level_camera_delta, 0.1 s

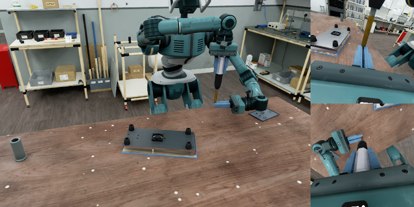R 295 348 987, 0 100 0, -100 0 6, 29. L 304 524 988, -100 7 6, 6 0 100, 3. Base. Camera 656, 0 47 89, 100 -1 0

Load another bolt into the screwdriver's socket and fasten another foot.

R499498500500500500471 L500498500500500501502
